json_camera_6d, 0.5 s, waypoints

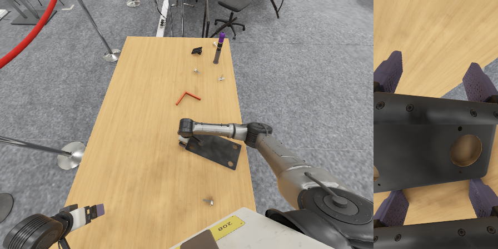R -3 85 772, 0 40 91, -40 84 -37, 94. L -376 345 467, 0 41 91, -92 36 -16, 94. Base. Head -24 66. Camera 1513, 0 -41 -91
{"right": {"position": [-0.003, 0.085, 0.772], "rotation": [0.919, 0.363, -0.156, -0.395, 0.840, -0.372], "gripper": 0.094}, "left": {"position": [-0.376, 0.345, 0.467], "rotation": [0.399, 0.838, -0.373, -0.917, 0.364, -0.162], "gripper": 0.094}, "base": [0.000, 0.000, 0.000], "head": [-0.413, 1.150]}

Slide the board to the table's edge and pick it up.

{"right": {"position": [0.043, 0.112, 0.760], "rotation": [0.920, 0.358, -0.161, -0.392, 0.840, -0.375], "gripper": 0.094}, "left": {"position": [-0.376, 0.346, 0.468], "rotation": [0.399, 0.837, -0.374, -0.917, 0.364, -0.163], "gripper": 0.094}, "base": [0.000, 0.000, -0.001], "head": [-0.413, 1.150]}
